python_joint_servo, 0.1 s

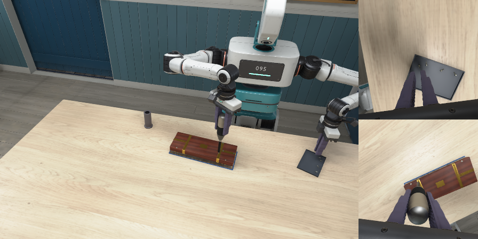R joints 106 32 -87 90 -75 101 100, 475 -140 223, -1 1 -100, -64 -77 -1, 37. L joints 64 81 -71 132 -97 88 145, 318 324 44, 0 0 -100, 100 7 0, 13. Torso joints 276. Base. Camera 1331 -130 938, -76 -17 -62, -22 97 0
right.servo_j([1.858, 0.554, -1.525, 1.571, -1.314, 1.762, 1.745])
right.gripper.move(0.037)
left.servo_j([1.118, 1.406, -1.233, 2.309, -1.698, 1.540, 2.532])
left.gripper.move(0.013)
torso.move(0.276)
base.move(0.000, 0.000, 0.000)

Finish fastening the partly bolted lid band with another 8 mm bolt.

right.servo_j([1.848, 0.557, -1.529, 1.579, -1.322, 1.752, 1.747])
right.gripper.move(0.000)
